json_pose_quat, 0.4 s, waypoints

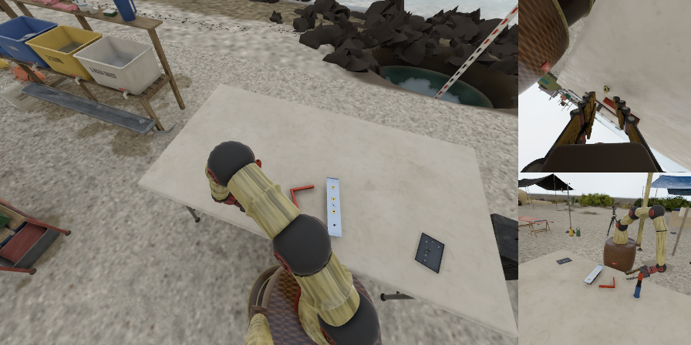R 396 190 48, 4 -86 -51, 73 37 -57, 36. Base. Camera 45 209 955, 52 8 -85, 16 -99 0
{"arm": {"position": [0.396, 0.190, 0.048], "rotation": [0.211, 0.338, 0.801, -0.447], "gripper": 0.036}, "base": [0.000, 0.000, 0.000]}

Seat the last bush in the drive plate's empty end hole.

{"arm": {"position": [0.385, 0.184, 0.046], "rotation": [0.099, 0.256, 0.912, -0.306]}}
